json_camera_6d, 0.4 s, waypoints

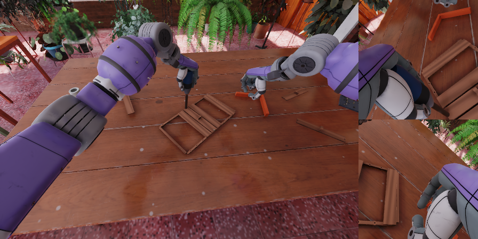R 257 -93 531, 0 64 77, -29 -73 61, 5, tips 17 33 107, 18 61 108, 7 44 74, -10 40 66. L 32 -132 557, 1 64 77, -81 45 -37, 27, tips 15 -25 124, 21 -67 125, 4 -66 124, -13 -64 122. Base. Head -5 50. Camera 480, 0 -64 -77
{"right": {"position": [0.257, -0.093, 0.531], "rotation": [-0.957, 0.224, -0.187, -0.291, -0.734, 0.613], "gripper": 0.005, "thumb": [0.017, 0.033, 0.107], "index": [0.018, 0.061, 0.108], "middle": [0.007, 0.044, 0.074], "ring": [-0.010, 0.040, 0.066]}, "left": {"position": [0.032, -0.132, 0.557], "rotation": [0.583, 0.624, -0.521, -0.812, 0.452, -0.369], "gripper": 0.027, "thumb": [0.015, -0.025, 0.124], "index": [0.021, -0.067, 0.125], "middle": [0.004, -0.066, 0.124], "ring": [-0.013, -0.064, 0.122]}, "base": [0.000, 0.000, 0.000], "head": [-0.084, 0.873]}

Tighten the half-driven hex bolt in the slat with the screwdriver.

{"right": {"position": [0.257, -0.093, 0.532], "rotation": [-0.957, 0.224, -0.187, -0.291, -0.734, 0.614], "gripper": 0.005, "thumb": [0.017, 0.033, 0.107], "index": [0.018, 0.061, 0.108], "middle": [0.007, 0.044, 0.074], "ring": [-0.010, 0.040, 0.066]}, "left": {"position": [0.031, -0.124, 0.566], "rotation": [0.584, 0.619, -0.525, -0.812, 0.448, -0.375], "gripper": 0.012, "thumb": [0.019, -0.056, 0.114], "index": [0.020, -0.051, 0.120], "middle": [0.004, -0.059, 0.122], "ring": [-0.013, -0.064, 0.122]}, "base": [0.000, 0.000, 0.000], "head": [-0.086, 0.872]}
